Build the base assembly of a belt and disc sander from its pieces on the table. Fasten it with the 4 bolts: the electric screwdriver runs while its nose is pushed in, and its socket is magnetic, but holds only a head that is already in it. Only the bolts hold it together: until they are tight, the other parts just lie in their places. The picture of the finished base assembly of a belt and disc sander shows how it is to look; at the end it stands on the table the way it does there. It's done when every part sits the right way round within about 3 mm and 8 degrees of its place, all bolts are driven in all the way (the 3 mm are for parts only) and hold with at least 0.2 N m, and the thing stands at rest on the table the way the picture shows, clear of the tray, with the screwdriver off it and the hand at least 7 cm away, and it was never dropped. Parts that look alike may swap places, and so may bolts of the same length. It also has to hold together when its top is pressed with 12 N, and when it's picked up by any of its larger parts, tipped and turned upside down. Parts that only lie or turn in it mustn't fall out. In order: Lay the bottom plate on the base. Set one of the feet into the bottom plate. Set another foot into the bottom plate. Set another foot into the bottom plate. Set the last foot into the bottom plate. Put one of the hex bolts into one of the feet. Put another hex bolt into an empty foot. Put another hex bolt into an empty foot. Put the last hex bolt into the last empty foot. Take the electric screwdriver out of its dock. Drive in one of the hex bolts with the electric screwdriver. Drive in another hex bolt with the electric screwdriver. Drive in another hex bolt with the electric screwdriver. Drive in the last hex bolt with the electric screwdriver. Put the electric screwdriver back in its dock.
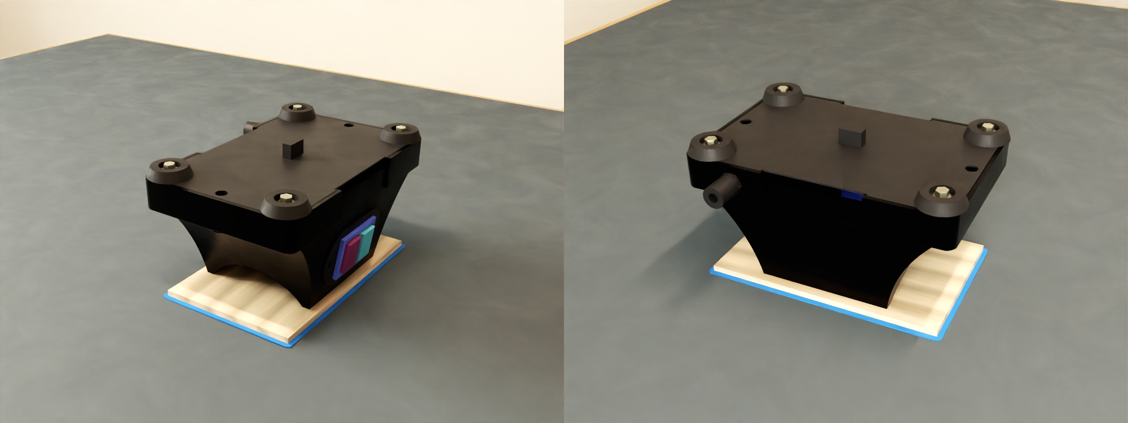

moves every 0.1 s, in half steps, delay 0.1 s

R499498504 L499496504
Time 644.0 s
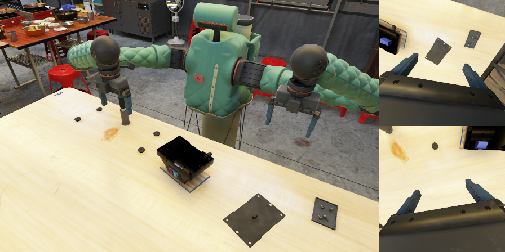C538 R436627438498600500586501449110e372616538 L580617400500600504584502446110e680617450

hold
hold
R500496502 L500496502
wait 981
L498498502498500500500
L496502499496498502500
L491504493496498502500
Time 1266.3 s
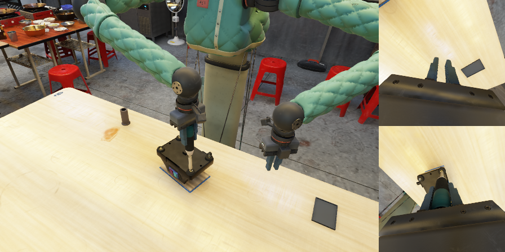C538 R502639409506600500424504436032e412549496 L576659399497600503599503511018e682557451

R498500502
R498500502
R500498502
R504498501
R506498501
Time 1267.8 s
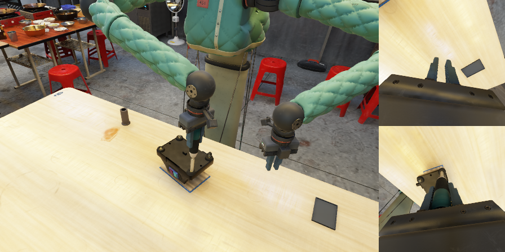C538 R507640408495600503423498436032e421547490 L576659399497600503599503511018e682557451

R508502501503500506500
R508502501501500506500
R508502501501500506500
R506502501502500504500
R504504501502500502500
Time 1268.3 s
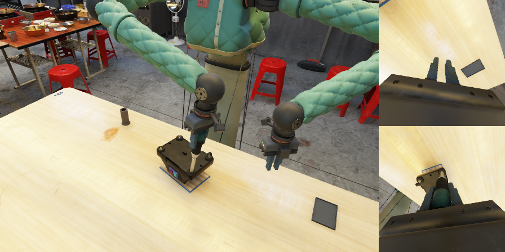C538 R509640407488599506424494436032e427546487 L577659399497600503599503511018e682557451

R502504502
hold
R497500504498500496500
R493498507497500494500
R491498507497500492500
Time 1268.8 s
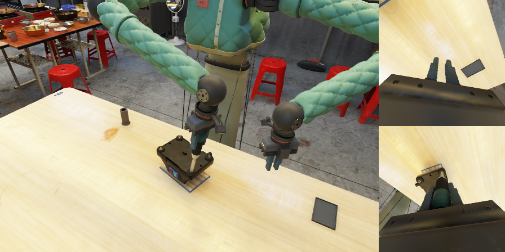C538 R509641407487599506424494436032e429546487 L576659399497600503599503511018e681557450

R491498507497500490500
R491498505497500490500
R491498505497500492500
R493498507497500492500
R491498507497500492500
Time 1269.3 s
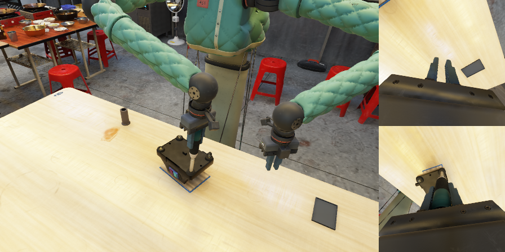C538 R507641408493600504423497436032e423547489 L576659399497600503599503511018e682557451

R491498507497500492500
R489500505497500490500
R491500505497500492500
R493502505
R499504504500500498500
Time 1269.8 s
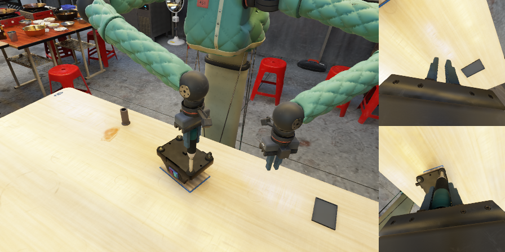C538 R504641408500600502423501436032e417549493 L576659399497600503599503511018e682557451

R500506504
R500506504
hold
R500504504
hold
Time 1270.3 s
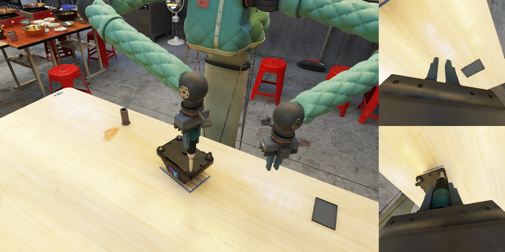C538 R504642408500600502423501436032e417549493 L577659399497600503599503511018e682557451

hold
R500504504
hold
R500504504
R500504504
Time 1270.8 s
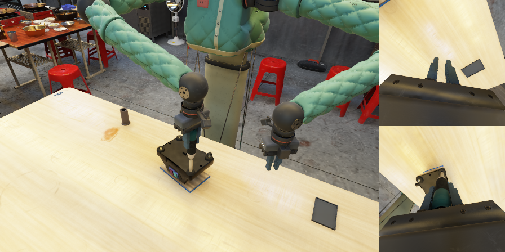C538 R504642408500600502423501436032e417550493 L576659399497600503599503511018e682557451

R500504504
R500504504
R500504504
R500504504
R500504504
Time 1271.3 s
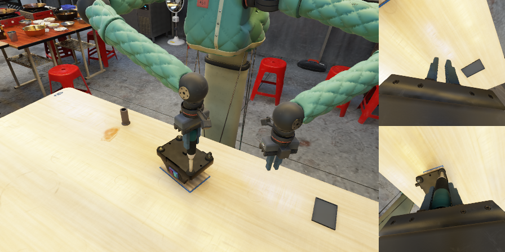C538 R504642408500600502423501436032e417550493 L576659399497600503599503511018e682557451

R500504504
R500506504
hold
hold
R499504504
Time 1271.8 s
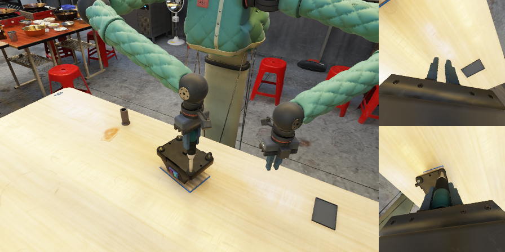C538 R504643408500600502423501436032e417550493 L576659399497600503599503511018e682557451

hold
R500504504
R500506504
hold
R500506504
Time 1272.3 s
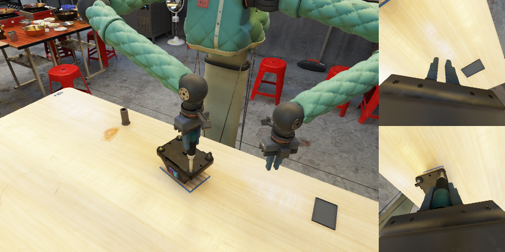C538 R504643408500600502423501436032e417550493 L576659399497600503599503511018e682557451

hold
hold
hold
hold
hold
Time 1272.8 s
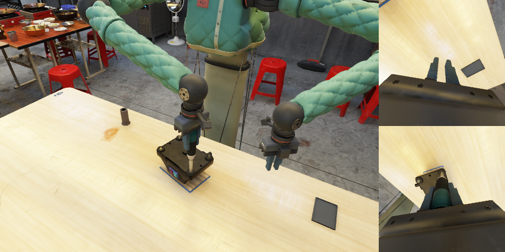C538 R504643408500600502423501436032e417551493 L576659399497600503599503511018e682557451

R500504504
hold
hold
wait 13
R500502504
R500500504
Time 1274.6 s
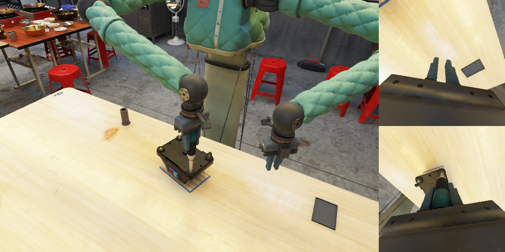C538 R504643408500600502423501436032e417551493 L576659399497600503599503511018e682557451

R500494504
R500488502
R500482502
R500474504e511492493
R503466510
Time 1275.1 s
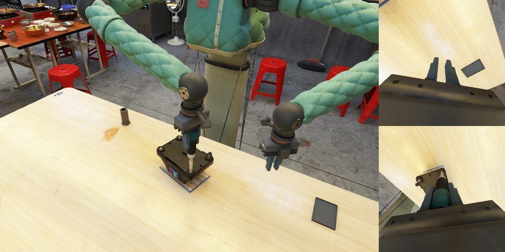C538 R504641408500600502423502436032e417550493 L576659399497600504599503511018e682557451

R508468515
R517472526
R527482541
R535490552
R544492563
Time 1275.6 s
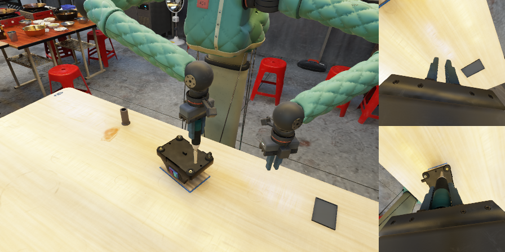C538 R509635415501600502423501436032e416545493 L577659399497600503599503511018e682558451

R546494563
R541496557
R532496544
R520496532
R508494517
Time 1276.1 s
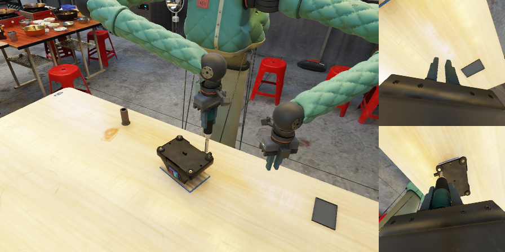C538 R520635429500600502423501436032e416544493 L577659399497600503599503511018e682558451

R503496508
R500496504
hold
hold
hold
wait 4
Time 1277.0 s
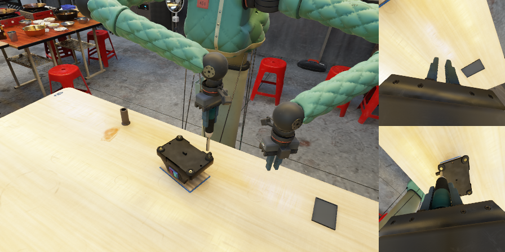C538 R521635430501600502423502436032e416544493 L576659399497600503599503511018e682558451

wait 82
R500496502
R500498500
R502500498
R504502498
R506504497
R504504498
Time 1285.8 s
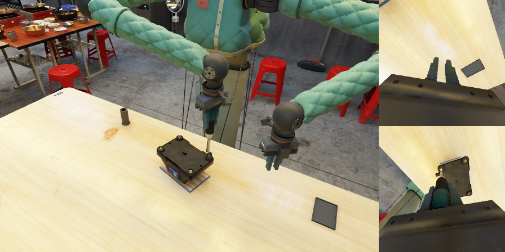C538 R521636429501600502423502436032e417545492 L576659399497600503599503511018e682558451

R504502498
R504502498
R502502498
R502502500498498500500
R500502502
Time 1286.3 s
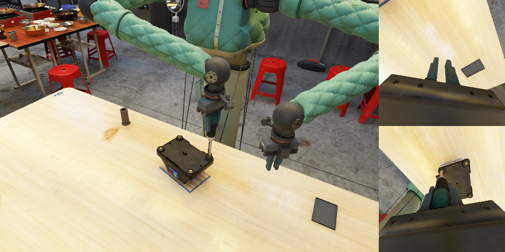C538 R522639427501600502423502436032e419546491 L576659399497600503599503511018e682558451

R500502502
R499498504
R499496506
R501498508
R501498510
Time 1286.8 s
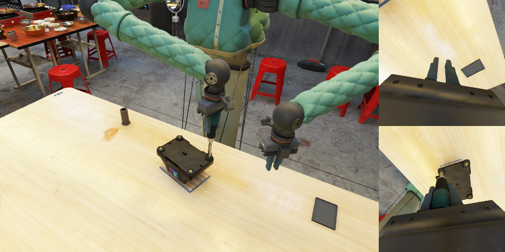C538 R523640427500600501424501435032e419547491 L576659399497600503599503511018e682558451

R499498510498500500500
R499498510494500499500
R500498512492500499500
R500498512492500499500
R498496512492500499500
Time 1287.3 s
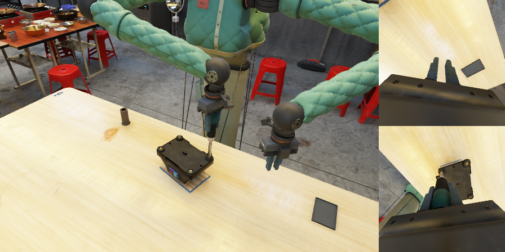C538 R523640429500600497424498435032e418546492 L576659399497600503599503511018e682558451

R500496514494500501500
R500498514494500501500
R500498514494500501500
R500498512494500501500
R499498510496502500500
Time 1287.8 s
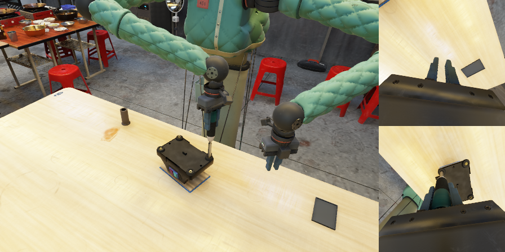C538 R523641432500599489424493435032e416545493 L576659399497600503599503511018e682558451

R499498506498500500500
R498498502
R498498498504500500500
R500498496506500499500
R500496496508500501500
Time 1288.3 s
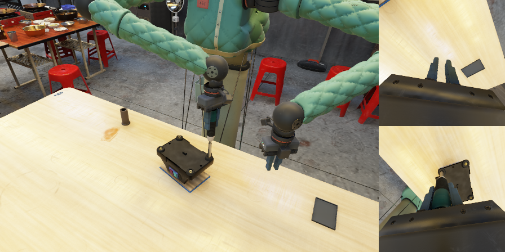C538 R523641432500599488424492436032e415546493 L577659399497600503599503511018e682558451

R500496496508500501500
R499498494508500501500
R499498494506500501500
R500498496506500501500
R499498494508500499500
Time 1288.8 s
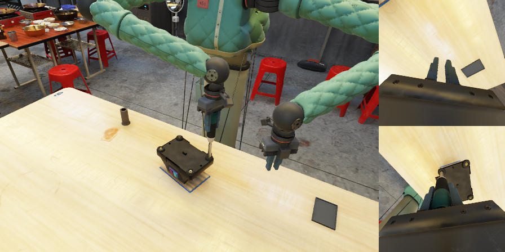C538 R523641430500600494424496435032e418546492 L577659399497600503599503511018e682558451

R499498494508500499500
R499498494508500499500
R501498496506500499500
R500500498
R500502502502500500500
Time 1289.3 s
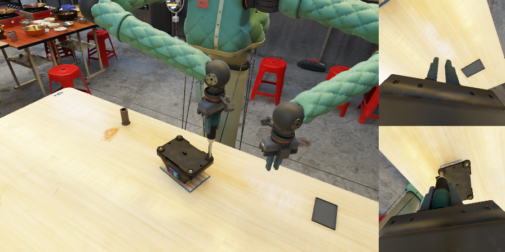C538 R523641427500600501424501435032e420548491 L576659399497600503599503511018e682558451

R500504502
R500504502
hold
R500504504
hold
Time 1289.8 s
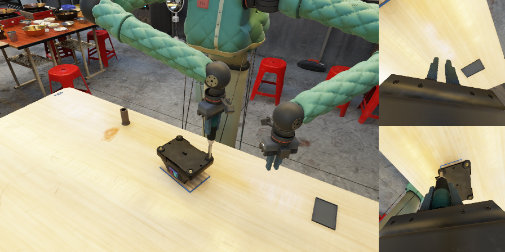C538 R523641427500600502424501435032e420548491 L576659399497600503599503511018e682558451

R500504504
hold
R500504504
R499506504
hold
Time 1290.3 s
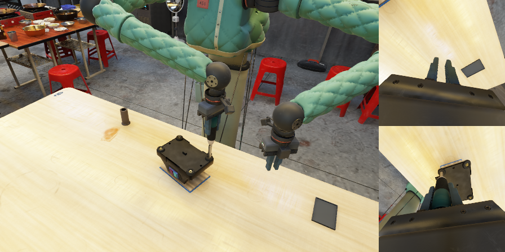C538 R523642427500600502424501435032e420548491 L576659399497600503599503511018e682558451

hold
R500504504
R500506504
hold
hold
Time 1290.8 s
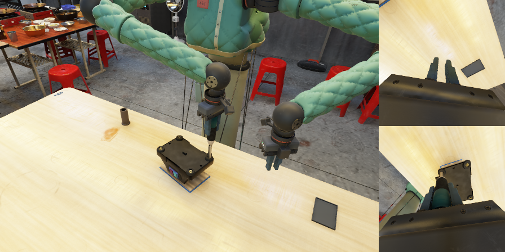C538 R523642427500600502424501435032e420549491 L576659399497600503599503511018e682558451

hold
R500506504
hold
R499506504
hold
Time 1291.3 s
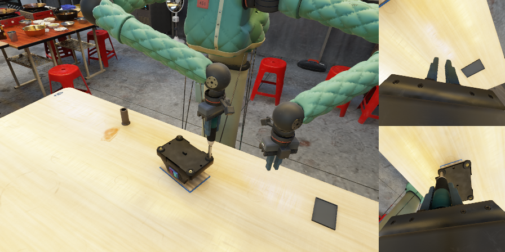C538 R523643427500600502424501435032e421549491 L576659399497600503599503511018e682558451

hold
hold
hold
hold
R500506504
